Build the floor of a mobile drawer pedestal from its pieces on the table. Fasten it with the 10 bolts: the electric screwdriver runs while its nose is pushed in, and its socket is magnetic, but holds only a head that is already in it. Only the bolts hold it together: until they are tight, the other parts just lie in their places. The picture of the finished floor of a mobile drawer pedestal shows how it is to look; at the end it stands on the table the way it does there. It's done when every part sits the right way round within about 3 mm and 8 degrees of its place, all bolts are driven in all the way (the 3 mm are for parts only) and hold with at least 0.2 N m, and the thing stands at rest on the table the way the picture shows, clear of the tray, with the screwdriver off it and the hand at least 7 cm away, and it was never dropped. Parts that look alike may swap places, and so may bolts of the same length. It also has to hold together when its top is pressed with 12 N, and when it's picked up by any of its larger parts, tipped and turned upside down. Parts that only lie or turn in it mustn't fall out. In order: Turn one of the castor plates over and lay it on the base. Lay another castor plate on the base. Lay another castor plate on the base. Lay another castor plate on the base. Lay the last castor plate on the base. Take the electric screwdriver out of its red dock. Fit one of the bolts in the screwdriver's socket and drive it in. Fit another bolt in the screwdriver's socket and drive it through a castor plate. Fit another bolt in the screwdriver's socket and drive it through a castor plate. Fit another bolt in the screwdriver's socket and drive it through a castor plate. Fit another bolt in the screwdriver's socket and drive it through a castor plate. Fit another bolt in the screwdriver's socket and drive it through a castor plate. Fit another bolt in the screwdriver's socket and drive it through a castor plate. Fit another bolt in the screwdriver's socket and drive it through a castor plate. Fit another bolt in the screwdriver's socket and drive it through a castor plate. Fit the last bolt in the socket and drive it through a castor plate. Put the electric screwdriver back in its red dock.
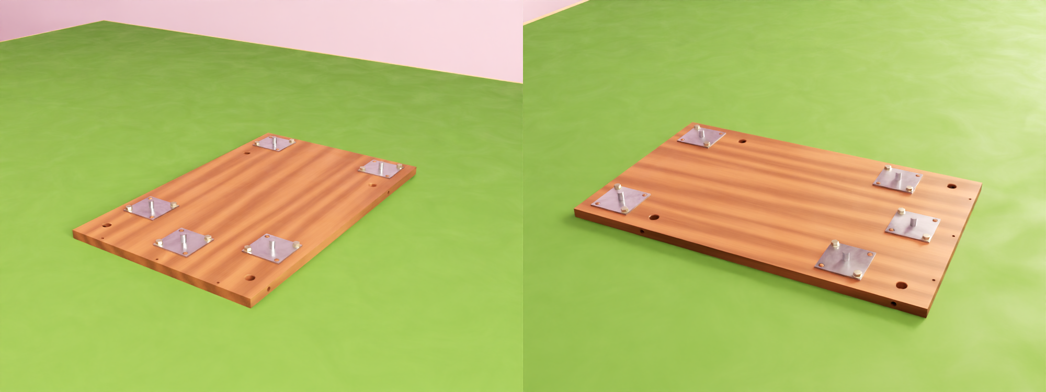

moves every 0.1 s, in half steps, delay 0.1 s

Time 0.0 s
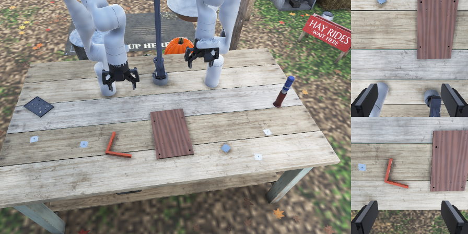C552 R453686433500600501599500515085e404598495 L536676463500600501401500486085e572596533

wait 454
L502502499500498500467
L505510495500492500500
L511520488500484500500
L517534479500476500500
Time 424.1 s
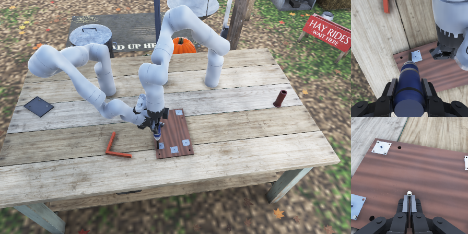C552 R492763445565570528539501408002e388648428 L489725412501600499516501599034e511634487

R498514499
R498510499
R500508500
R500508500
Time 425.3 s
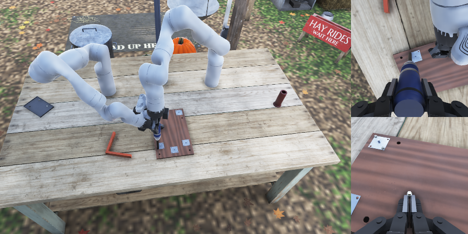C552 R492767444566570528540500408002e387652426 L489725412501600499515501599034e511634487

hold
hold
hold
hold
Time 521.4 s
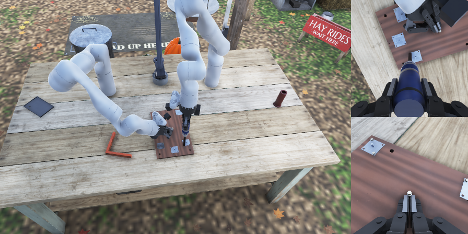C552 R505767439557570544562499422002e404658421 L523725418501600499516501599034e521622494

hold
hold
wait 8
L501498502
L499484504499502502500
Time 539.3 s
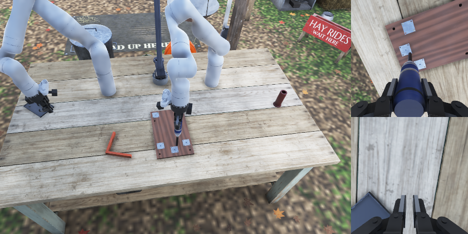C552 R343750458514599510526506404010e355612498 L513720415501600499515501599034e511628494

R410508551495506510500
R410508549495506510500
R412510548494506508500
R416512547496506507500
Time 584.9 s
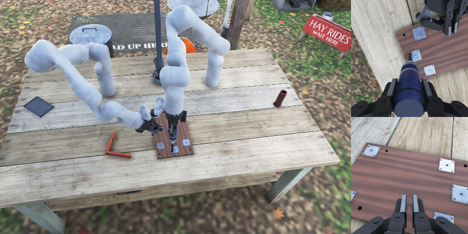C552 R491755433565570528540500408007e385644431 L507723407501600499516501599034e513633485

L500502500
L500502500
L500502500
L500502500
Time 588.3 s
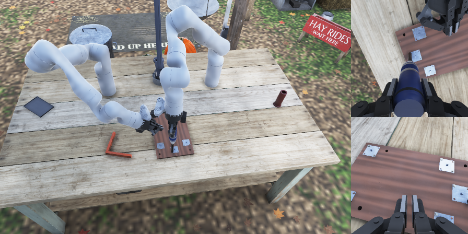C552 R491755433565570528540500408007e385644431 L507724407501600499516501599034e512634485

R529510515 L500508500
R536514517 L500510500
R541518519 L500510500
R538522516 L500512500
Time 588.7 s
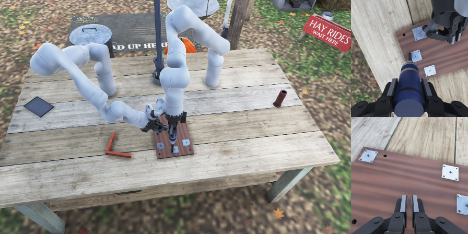C552 R498757436565570528540500408007e390646429 L507724406501600499516501599034e512634485

R531526512
R521532509
R512530505
R505522503
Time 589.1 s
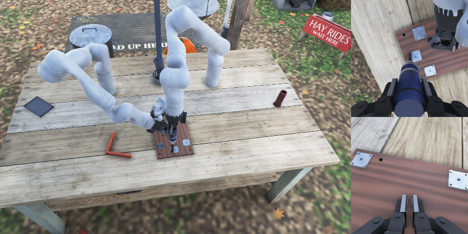C552 R504763439565570528540500408007e396650425 L507725406501600499516500599034e512634485

R500514500 L501512502
R498512501
R500508500 L500510500
R500508500 L500510500
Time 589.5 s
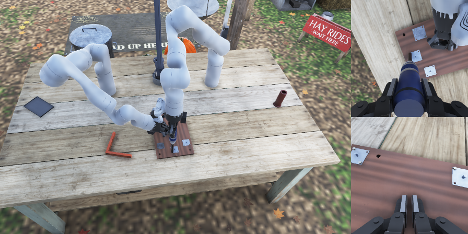C552 R504766439565570528540500408007e397654423 L507725407501600499516501599034e512634485

R502506499
R500508500 L500512500
hold
hold
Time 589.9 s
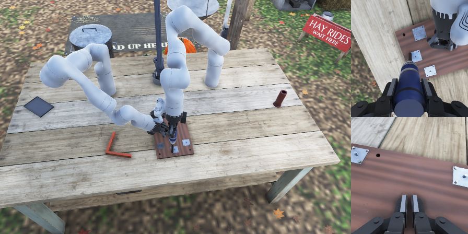C552 R504767439565570528540499408007e397655423 L507725406501600499516501599034e512634485

hold
hold
L500512500
hold
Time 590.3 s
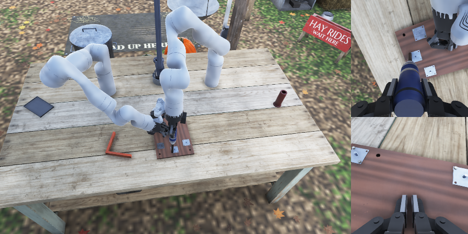C552 R504767439566570528540499408007e397655423 L507725406501600499516500599034e512634485

hold
hold
hold
hold
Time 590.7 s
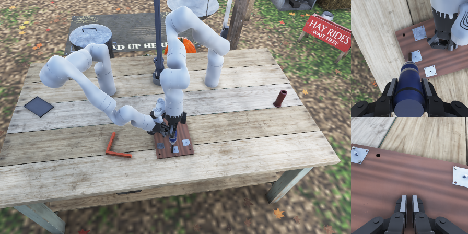C552 R504767439566570528540499408007e397655423 L507725406501600499516500599034e512634485

hold
hold
hold
hold
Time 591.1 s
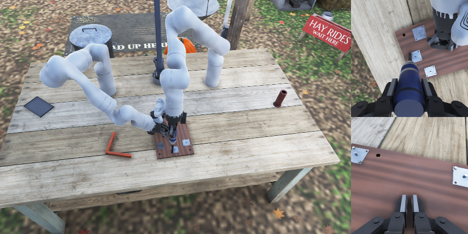C552 R504767439566570528540499408007e397655423 L507725406501600499516500599034e512634485

hold
L498508501
hold
hold
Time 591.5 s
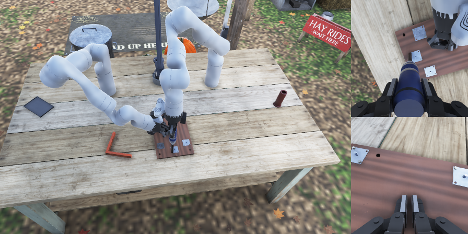C552 R504767439566570528540499408007e397655423 L507725406501600499516501599034e512634485

hold
hold
hold
hold
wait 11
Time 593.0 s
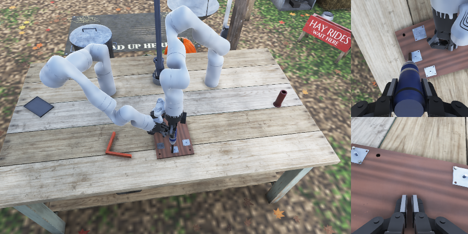C552 R504767439566570528540499408007e397655423 L507725407501600499516501599034e512634485

hold
hold
hold
hold
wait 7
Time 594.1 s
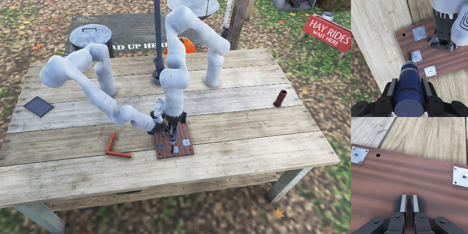C552 R504767439566570528540499408007e397655423 L507725406501600499516501599034e512634485

hold
hold
hold
hold
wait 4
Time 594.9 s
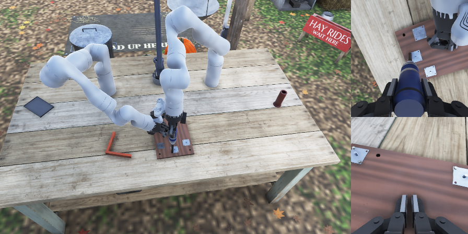C552 R504767439566570528540499408007e397655423 L507725407501600499516501599034e512634485

hold
hold
L500508500
L500498500
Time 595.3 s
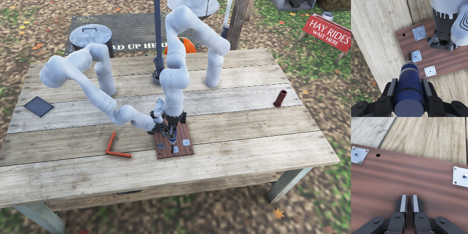C552 R504767439566570528540499408007e397655423 L507725406501600499516501599034e512634485

L501484502
L503466503500494500500e500494506
L508442506500488500500
L529434515500486500500
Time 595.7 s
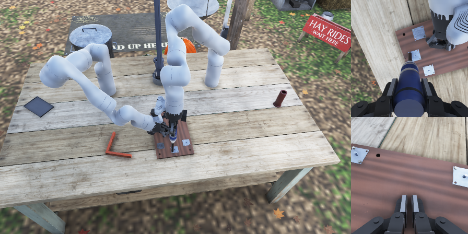C552 R504767439566570528540500408007e397655423 L508721407501600499513501599034e512633486

R499506498 L554444530500482500500
R495500495 L578452540500478500500
R486492494 L586460546502478499500
R471478487499500502500 L590474547502476499500
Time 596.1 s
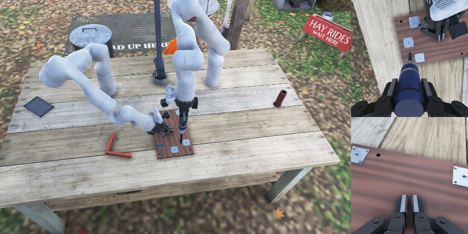C552 R504767439565570528540500408007e396655423 L518710413501600499501501600034e517625492

R459464487495498505511e485446534 L590482547500474500500
R442456487493498510500 L588484547500472500500
R426454490490496515500 L588482547502470499500e526472532
R414456491487494518500 L590482547502468499500
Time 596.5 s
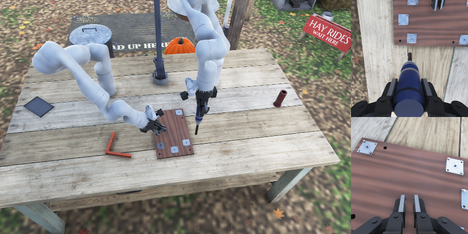C552 R493759436561575526541498409019e393644430 L540706424501600499479501598034e525615501

R408458491486492523500 L591484549502468499500
R405460496484490525500 L592482551499466498500
R405458496483490528500 L590482551501466498500
R403458496482490530500 L588482547502464499500e527482521
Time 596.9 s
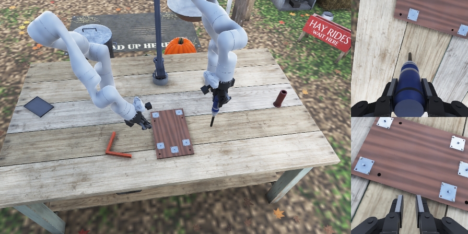C552 R474750435547586520546495412018e391625446 L559702435501600499455501589034e532610507

R401458497482488532500 L588482547502462499500
R402460501484488532500 L590482547500462500500
R407462504484490532500 L591482549500462500500
R417466501486490531500 L592482551502462499500
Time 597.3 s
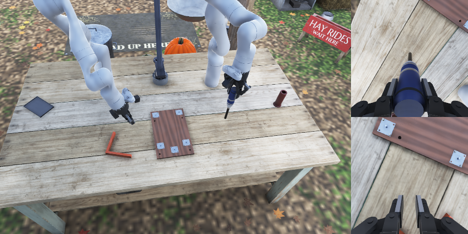C552 R453741434526596511554495416018e395610467 L579699445501600500432501573034e538605512

R429470499487490529500 L589482549502462499500e521492502
R441476498490490524500 L588484547502462499500
R453480497491492521500 L588484546500462500500
R468486497494494516500 L588482546499462498500
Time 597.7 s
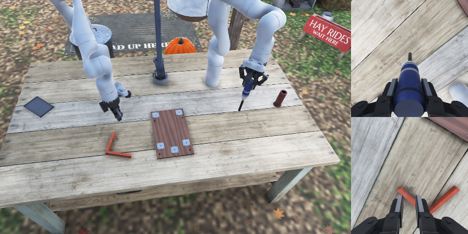C552 R438735434507600503560498420018e399603481 L598696456501600501414500551034e544603513

R481492499496496509500 L588482546501462498500
R489498499 L588482546502462499500
R496500499499500502500 L590482547500462500500
R500500500 L589482549500464500500
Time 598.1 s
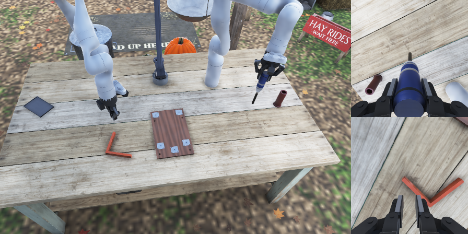C552 R434733434501600500562499422018e401602484 L617692466500600501403500525034e551603509

L589482549501464498500
L587484550501466498500
L589486549499466498500
L590490551500468500500
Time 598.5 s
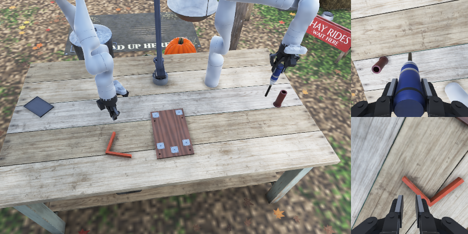C552 R434733434501600500562499422018e401601484 L636689477501600502400501499034e560604502

L590492551500470500500
L587494548499472498500
L583498543499472498500
L574504539499474498500
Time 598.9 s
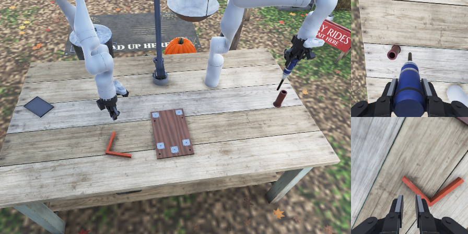C552 R434733434501600500562499422018e401601484 L654688487500600502403500477034e574607494

L562510536499476498500
L547516526499478498500
L534522517501482498500
L517520510501484498500
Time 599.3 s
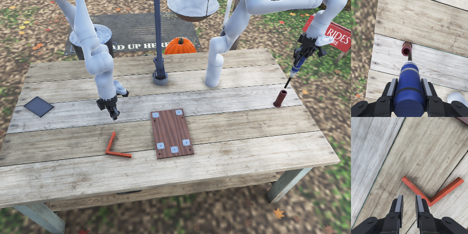C552 R435733434501600500562499422018e401601484 L666690493500600501408500462034e587611489

L505516505500486500500
L500508500
L500502500500498500500
hold
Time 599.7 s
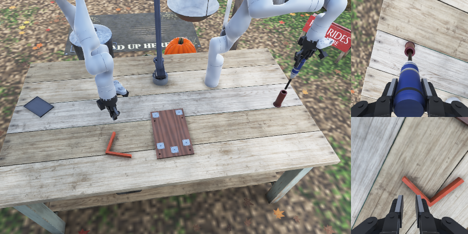C552 R435733434501600500562499422018e401601484 L668694494500600502412501453034e590613486

hold
L499498498
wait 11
L501500502
L501504502
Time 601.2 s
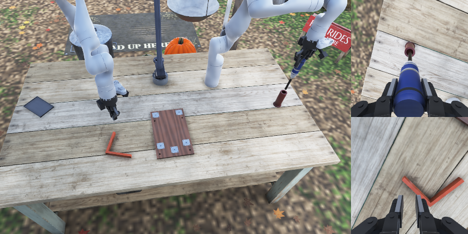C552 R435733434501600500562499422018e401601484 L668694494500600502412501453034e590613486

L501508502
L501512502
L502522501
L500534500
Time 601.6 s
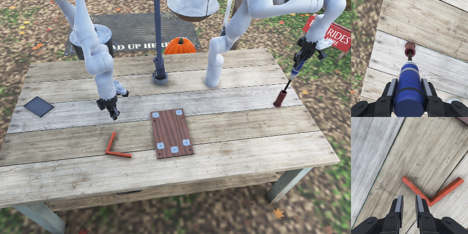C552 R435733434501600500562499422018e401601484 L668695495500600502412501453034e590613486

L499546498
L499552498e504516476
L499556498
L500550500
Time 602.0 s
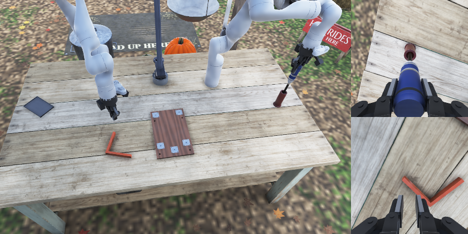C552 R435733434501600500562499422018e401601484 L668706494500600502412501453034e591616482

L500544500
L498540501
L498536501
L500530500
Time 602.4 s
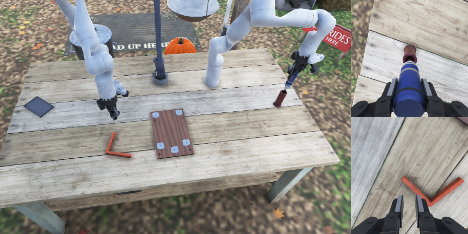C552 R435733434501600500562499422018e401601484 L668715494500600502412501453034e593619479

L500524500
L500522500
L500518500
L500514500
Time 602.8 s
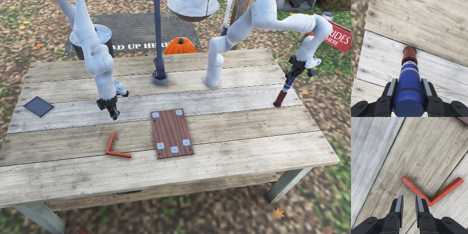C552 R435733434501600500562499422018e401601484 L668723494500600502412501453034e594620477

L500510500
L500506500
L500504500
hold
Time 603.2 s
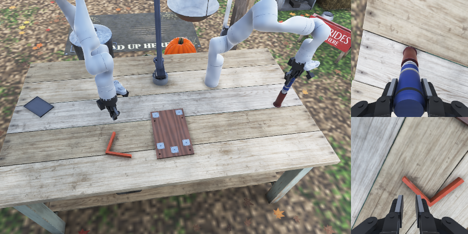C552 R435733434501600500562499422018e401601484 L668725495500600502412501453034e595621476

hold
hold
hold
L499500498500500500528
hold
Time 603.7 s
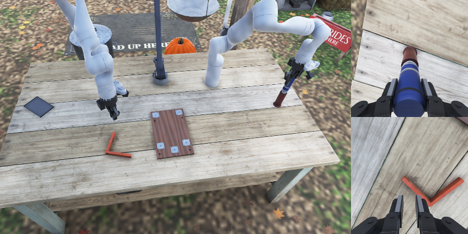C552 R435733434501600500562499422018e401601484 L668726495500600502412501453034e595622476

hold
hold
hold
L501492502
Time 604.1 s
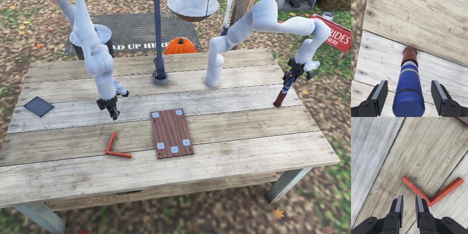C552 R435733434501600500562499422018e401601484 L668726494500600502412501453062e595622476

L501480502
L501464502
L498452501
L499440498
